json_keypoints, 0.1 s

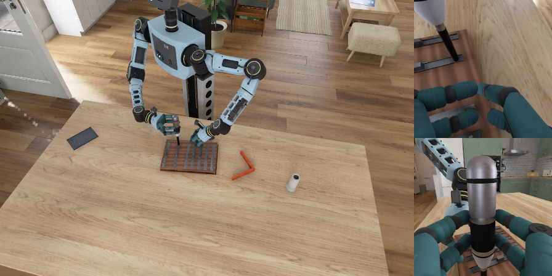R 321 310 167, -34 94 2, 94 34 0, 26, tips 18 -21 130, 19 20 131, -19 21 131, -19 -21 131. L 247 354 56, 29 -65 -70, -91 -41 0, 0, tips 1 -1 132, 19 -13 105, -19 -13 106, -19 13 106. Base. Camera 826 1068 1166, -44 -46 -77, -72 70 -1
{"right": {"points": [361.2, 197.1, 164.7, 299.2, 302.3, 166.6, 342.3, 317.8, 166.6], "thumb": [18.0, -21.5, 130.3], "index": [18.6, 20.5, 130.7], "middle": [-18.6, 20.8, 130.8], "ring": [-18.6, -21.1, 130.7]}, "left": {"points": [211.8, 431.4, 140.2, 238.0, 349.8, 55.7, 256.2, 358.0, 55.7], "thumb": [1.3, -0.8, 132.0], "index": [18.6, -12.8, 105.3], "middle": [-18.6, -12.6, 105.8], "ring": [-18.6, 12.7, 105.8]}, "base": [0.0, 0.0, 0.000]}

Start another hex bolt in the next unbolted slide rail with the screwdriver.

{"right": {"points": [361.5, 197.0, 163.2, 306.6, 304.8, 164.8, 335.6, 315.1, 164.9], "thumb": [17.8, -0.5, 122.3], "index": [19.6, -12.5, 112.7], "middle": [-17.6, -11.3, 115.8], "ring": [-17.6, 11.8, 113.8]}, "left": {"points": [211.9, 431.5, 140.2, 238.1, 349.9, 55.6, 256.3, 358.2, 55.6], "index": [18.6, -12.9, 105.2], "middle": [-18.6, -12.7, 105.8], "ring": [-18.6, 12.9, 105.9]}, "base": [0.0, 0.1, 0.000]}
